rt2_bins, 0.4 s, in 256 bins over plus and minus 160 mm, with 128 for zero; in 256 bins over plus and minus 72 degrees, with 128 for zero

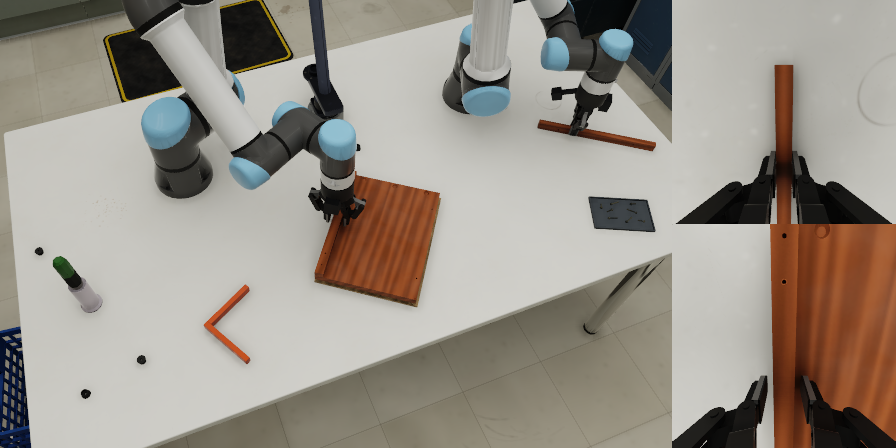R 360 -103 59, 0 -1 -100, 59 81 0, 36. L 293 622 30, 0 0 -100, -80 59 0, 14. Camera 1102 -385 1228, -52 19 -83, 35 94 0

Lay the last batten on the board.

0 128 128 128 128 128 128 147 128 127 139 128 128 128 255
